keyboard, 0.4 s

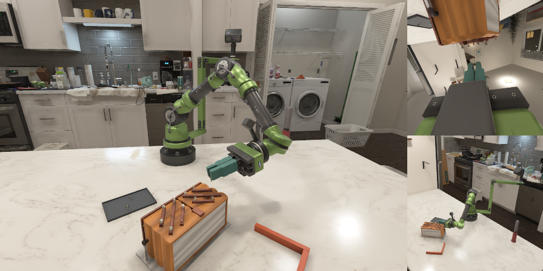R 25 251 438, -88 20 -43, 44 1 -90, 6. Camera 417, 0 33 94, 100 0 0

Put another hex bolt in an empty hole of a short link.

> d14 f14 s7 k4 q8 j6 x6
